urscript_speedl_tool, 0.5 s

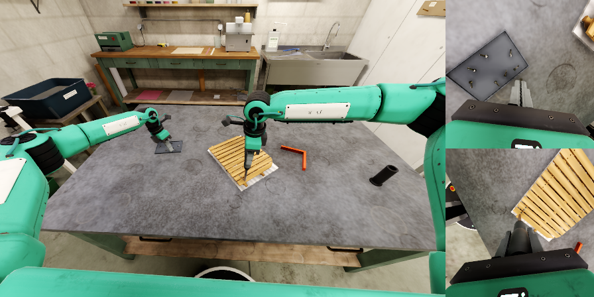R 99 410 380, 1 100 0, 12 0 99, 34. L -284 559 582, 29 96 -5, 73 -26 -63, 2. Base. Camera 600, 0 69 72, 100 0 0

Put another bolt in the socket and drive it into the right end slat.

speedl(in_tool([0.001, 0.000, 0.003, 0.00, 0.00, 0.00]), a=5) # right
rq_move(198) # right
speedl(in_tool([0.043, 0.128, 0.033, -0.61, 0.77, 0.85]), a=5) # left
rq_move(255) # left
set_base([0.000, 0.000, 0.000])
